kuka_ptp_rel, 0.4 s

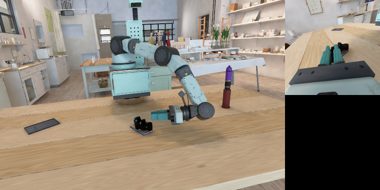R joints -33 94 -10 48 -42 109 -32, 459 44 73, -26 -96 -6, -96 26 0, 14. Camera 1149 -133 392, -94 18 -29, 20 98 -6

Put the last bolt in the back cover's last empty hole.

PTP_REL {A1 0.74, A2 -2.72, A3 0.26, A4 4.08, A5 0.62, A6 -1.89, A7 1.03}
GRIP(18.8)
